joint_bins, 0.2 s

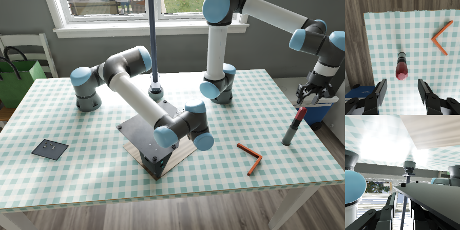R joints 38 58 42 28 63 4, 367 121 923, -94 -17 -28, 20 -98 -7, 24. L joints -47 -4 104 99 90 -49, 469 662 1040, -1 -1 -100, -4 -100 1, 60. Camera 1165 -8 1638, -74 7 -67, 9 100 1

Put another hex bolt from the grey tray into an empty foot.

127 123 130 125 129 128 73 128 128 128 128 128 128 180
